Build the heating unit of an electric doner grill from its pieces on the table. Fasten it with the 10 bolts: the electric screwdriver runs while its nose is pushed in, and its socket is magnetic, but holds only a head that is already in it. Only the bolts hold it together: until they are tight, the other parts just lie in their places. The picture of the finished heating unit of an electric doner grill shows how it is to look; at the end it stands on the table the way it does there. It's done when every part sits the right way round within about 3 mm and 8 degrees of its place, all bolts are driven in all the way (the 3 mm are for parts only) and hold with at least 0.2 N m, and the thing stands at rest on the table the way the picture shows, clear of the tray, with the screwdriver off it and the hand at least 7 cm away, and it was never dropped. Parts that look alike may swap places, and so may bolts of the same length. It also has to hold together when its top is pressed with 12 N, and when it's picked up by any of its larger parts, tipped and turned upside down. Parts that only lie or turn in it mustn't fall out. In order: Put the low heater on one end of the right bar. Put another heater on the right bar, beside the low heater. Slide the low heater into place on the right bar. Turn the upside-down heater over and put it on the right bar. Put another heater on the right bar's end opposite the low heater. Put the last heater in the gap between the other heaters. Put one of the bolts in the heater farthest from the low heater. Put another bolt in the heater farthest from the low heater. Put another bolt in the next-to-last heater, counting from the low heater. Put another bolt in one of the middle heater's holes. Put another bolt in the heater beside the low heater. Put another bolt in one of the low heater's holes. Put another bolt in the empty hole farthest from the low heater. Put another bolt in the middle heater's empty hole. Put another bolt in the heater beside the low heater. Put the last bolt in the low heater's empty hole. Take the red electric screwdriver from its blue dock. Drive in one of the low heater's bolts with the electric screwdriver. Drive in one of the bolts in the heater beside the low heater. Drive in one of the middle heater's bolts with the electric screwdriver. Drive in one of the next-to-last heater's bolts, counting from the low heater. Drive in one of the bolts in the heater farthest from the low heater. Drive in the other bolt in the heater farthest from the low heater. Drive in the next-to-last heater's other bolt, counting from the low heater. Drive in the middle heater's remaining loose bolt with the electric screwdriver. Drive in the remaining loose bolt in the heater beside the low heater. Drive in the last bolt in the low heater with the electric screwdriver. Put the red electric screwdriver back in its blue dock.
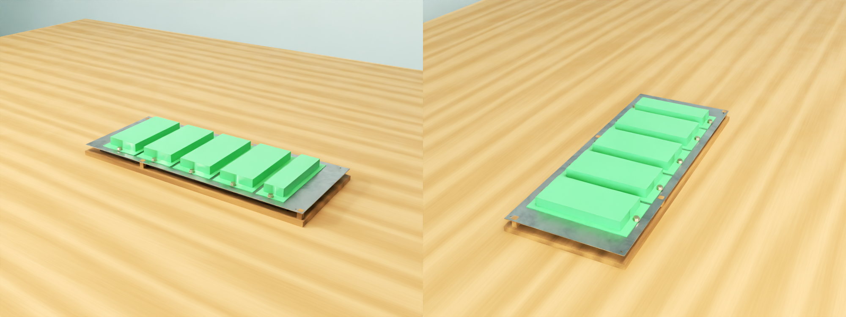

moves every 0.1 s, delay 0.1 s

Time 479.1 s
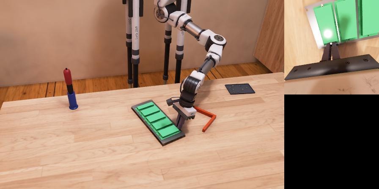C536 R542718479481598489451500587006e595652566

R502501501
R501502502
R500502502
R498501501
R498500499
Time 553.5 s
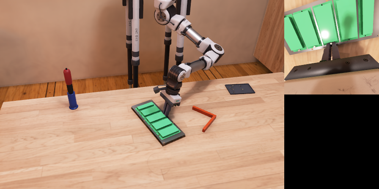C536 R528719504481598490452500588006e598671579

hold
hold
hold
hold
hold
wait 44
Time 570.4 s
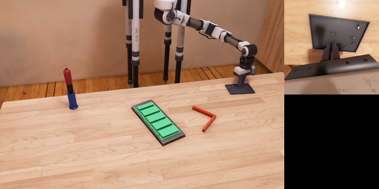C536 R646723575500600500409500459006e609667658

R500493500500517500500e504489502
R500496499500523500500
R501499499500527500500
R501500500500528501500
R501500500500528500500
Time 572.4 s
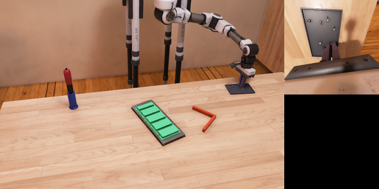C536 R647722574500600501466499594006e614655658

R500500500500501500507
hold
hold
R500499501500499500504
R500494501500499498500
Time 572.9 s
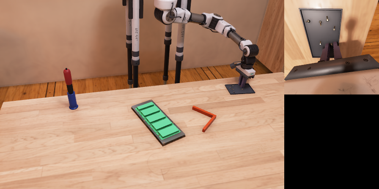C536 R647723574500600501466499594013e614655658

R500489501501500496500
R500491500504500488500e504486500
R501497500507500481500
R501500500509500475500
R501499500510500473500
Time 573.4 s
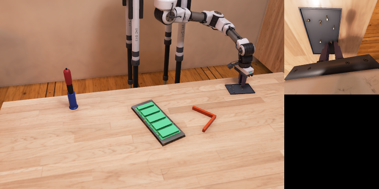C536 R647720574519598507466500594017e615650657

R500498500510500472500
R501498499510500472500
R500498499510500472500
R500497500511500472500
R499496500510500474500
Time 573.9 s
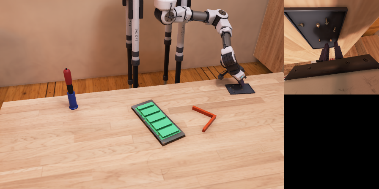C536 R647719574563575522466500594017e619647645

R498496499508500476500
R498498499506500482500
R498501499505500488500
R499502499
R499502500501500498500
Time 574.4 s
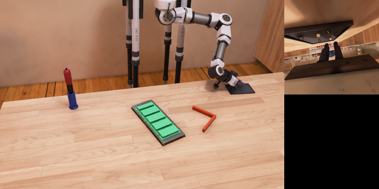C536 R646718574583548530466500594017e621649634

hold
hold
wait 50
R500500500500500500494
R500503500
R500507500
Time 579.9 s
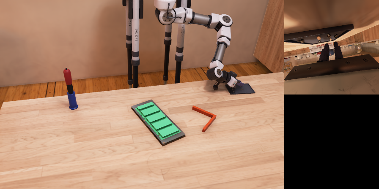C536 R646719574583547530466500594017e621649634

R501509500500500500504
R501508500
R500506500
R500503500
hold
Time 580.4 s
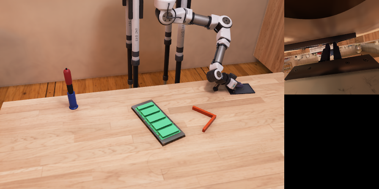C536 R647721574583546530466500594011e620651633

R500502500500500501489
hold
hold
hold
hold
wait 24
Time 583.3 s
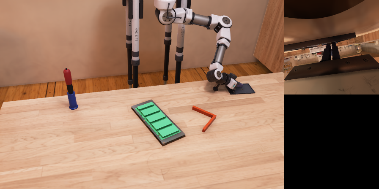C536 R647721574583547530466500594006e620651633

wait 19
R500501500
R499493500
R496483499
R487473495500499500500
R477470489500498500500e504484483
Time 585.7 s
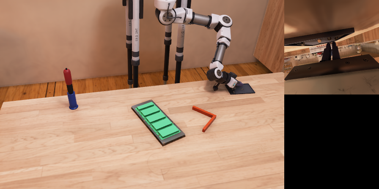C536 R645717574583547530466500594006e621648634

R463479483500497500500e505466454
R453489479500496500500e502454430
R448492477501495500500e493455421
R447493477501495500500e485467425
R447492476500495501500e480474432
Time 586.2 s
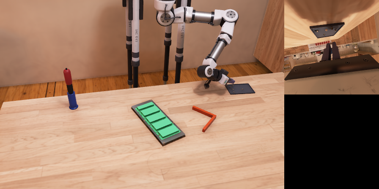C536 R625708564581547534461500592006e620630603

R445498477499496502500e477484439
R446498476498496504500e474483446
R447498477497496506500e471477452
R446497476495497509500e469472457
R444498475494498512500e468473465
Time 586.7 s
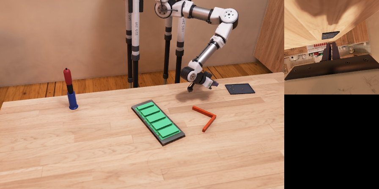C536 R597707553576553538455501589006e606620575

R443496472493498515500e476481477
R444497471491498518500
R443500472489498521500e496503496
R443502474488499523500
R443504474486500525500
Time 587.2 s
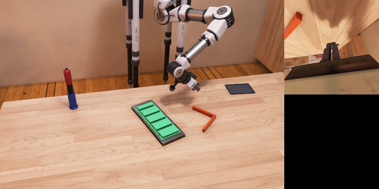C536 R568706539556577530452500588006e600617568

R445504473485500526500e509515508
R446505474485500527500e513525511
R446505474484500528500
R446503473484500528500
R448502474484500527500
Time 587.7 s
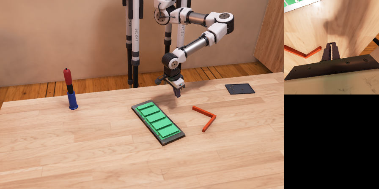C536 R540709526515599508451500587006e604629572

R453505476486500524500
R461511480488500520500e503532508
R475516487492500513500
R490517494
R499513499
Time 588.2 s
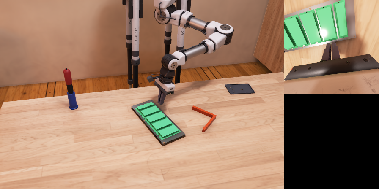C536 R521713517482598490451500587006e605643575

hold
hold
hold
hold
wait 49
R500503500
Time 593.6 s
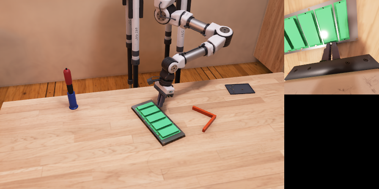C536 R521716517482598489451501587006e605644575

R501506500
R501507499
R501505499
R500503499
R499502500
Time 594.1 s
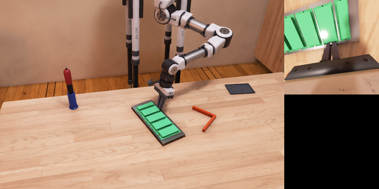C536 R521718517482598489451501587006e605646575

R499501499
hold
R501501499
hold
R502501501
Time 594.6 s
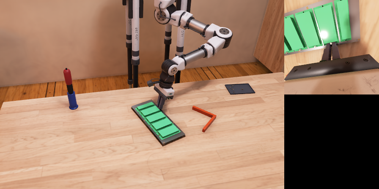C536 R521719516482598489451501587006e605646575

R501501502
R500501502
R498501500
hold
R500501499
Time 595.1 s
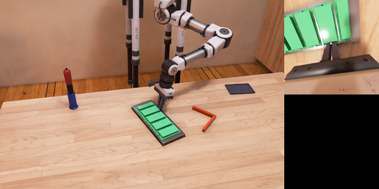C536 R521719517482598489451501587006e605646575

R501502499
R501503500
R501502502
R500501502
hold
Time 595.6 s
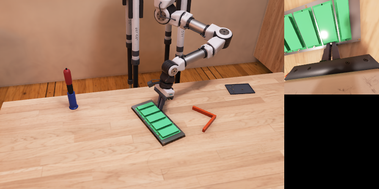C536 R521720517482598488451501587006e605647576

R499501501
R499501500
R500501499
R501501499
R501501500
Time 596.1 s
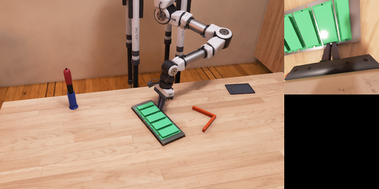C536 R521720517482598489451501587006e605647575

hold
R500501501
R500501501500500500500
hold
hold
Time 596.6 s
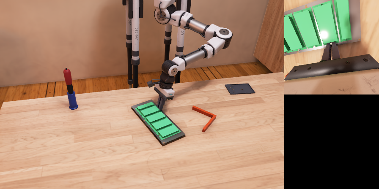C536 R521720517481598488451501587006e605647576

hold
hold
hold
hold
hold
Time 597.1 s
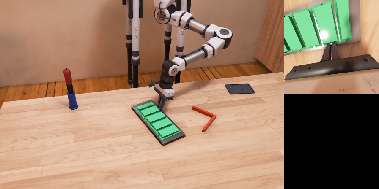C536 R521720517481598488451501587006e605647576

hold
R500502501501500500514
R500502501501500500510
hold
hold
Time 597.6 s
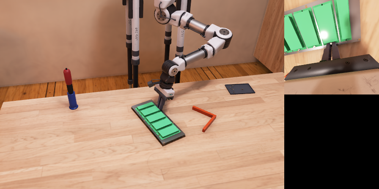C536 R521720517481598489451501587006e605647576

hold
hold
hold
hold
hold
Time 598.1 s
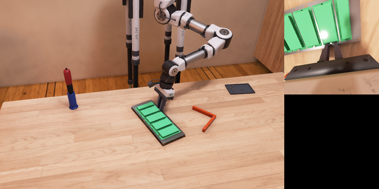C536 R521720517481598489451501587016e605647576

hold
hold
hold
hold
hold
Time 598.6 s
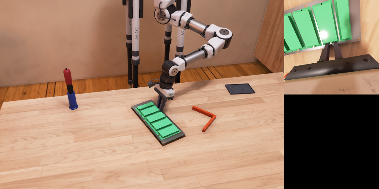C536 R521720517481598489451501587016e605647576

hold
hold
hold
hold
hold
hold
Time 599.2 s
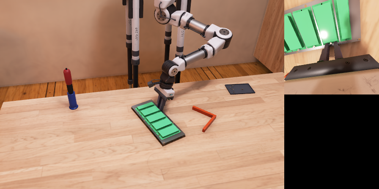C536 R521720517481598489451501587016e605647576

hold
hold
hold
hold
hold
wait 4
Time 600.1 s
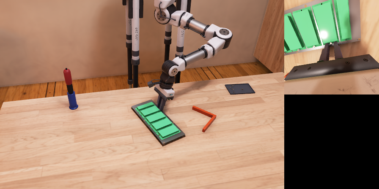C536 R521720517481598489451501587016e605647576

hold
hold
hold
hold
hold
hold
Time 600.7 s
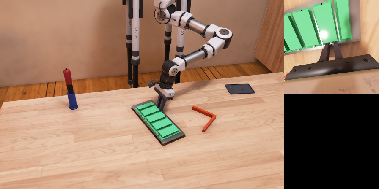C536 R521720517481598489451501587016e605647576

hold
hold
hold
hold
hold
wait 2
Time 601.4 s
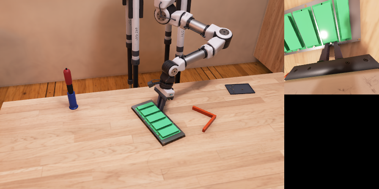C536 R521720517481598489451501587016e605647576

hold
hold
hold
hold
hold
hold
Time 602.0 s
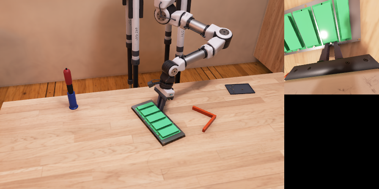C536 R521720517481598489451501587016e605647576

hold
hold
hold
hold
hold
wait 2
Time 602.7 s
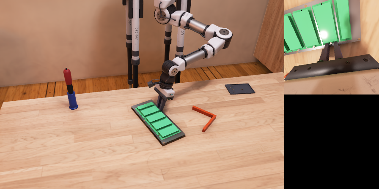C536 R521720517481598489451501587016e605647576

hold
hold
hold
hold
hold
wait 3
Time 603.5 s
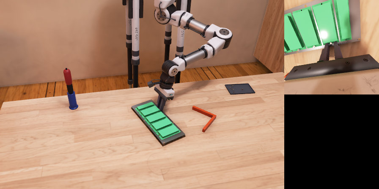C536 R521720517481598489451501587016e605647576

hold
hold
hold
hold
hold
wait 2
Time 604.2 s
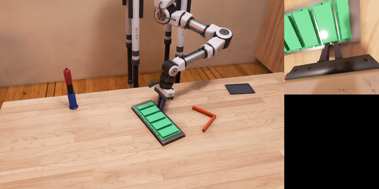C536 R521720517481598489451501587016e605647576

hold
hold
hold
hold
hold
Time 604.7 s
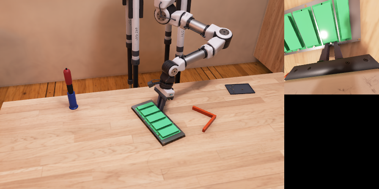C536 R521720517481598489451501587016e605647576

hold
hold
hold
hold
hold
